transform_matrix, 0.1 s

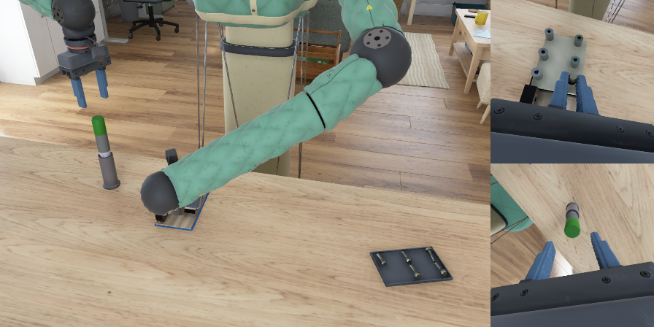R 557 -268 265, 0 0 -100, 94 -34 0, 56. L 626 -10 63, -77 -8 -63, -6 100 -5, 14. Base. Camera 1413 334 721, -81 -21 -55, -24 97 0
right matrix: 0.342 0.940 -0.002 0.557 0.940 -0.342 0.003 -0.268 0.002 -0.003 -1.000 0.265; gripper: 0.056
left matrix: -0.630 -0.059 -0.775 0.626 0.004 0.997 -0.080 -0.010 0.777 -0.053 -0.627 0.063; gripper: 0.014
base: 0.000 0.000 0.000

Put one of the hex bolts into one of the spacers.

right matrix: 0.342 0.940 -0.002 0.557 0.940 -0.342 0.004 -0.268 0.003 -0.003 -1.000 0.265
left matrix: -0.631 -0.059 -0.773 0.626 0.005 0.997 -0.080 -0.010 0.775 -0.054 -0.629 0.063; gripper: 0.029
